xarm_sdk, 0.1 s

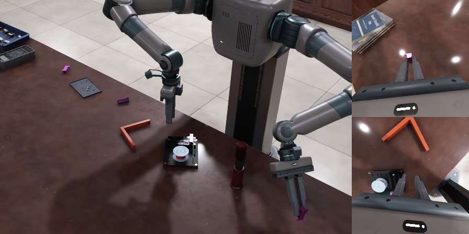R 535 -16 90, 0 1 -100, -91 -42 0, 30. L 635 609 79, 36 54 -76, 82 -57 -1, 15. Base. Camera 1709 943 1217, -63 -50 -60, -63 77 2
right.set_servo_cartesian([534.9, -15.5, 90.3, -179.8, 0.5, -64.9])
right.set_gripper_position(201)
left.set_servo_cartesian([635.0, 608.7, 79.5, -179.3, -40.9, 55.0])
left.set_gripper_position(99)
base.move(0.0, 0.0, 0.0)

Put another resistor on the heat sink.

right.set_servo_cartesian([530.6, -83.5, 86.5, -180.2, 0.1, -72.4])
left.set_servo_cartesian([651.5, 551.4, 89.1, -177.8, -31.7, 52.6])
left.set_gripper_position(56)
base.move(0.0, -0.1, 0.0)
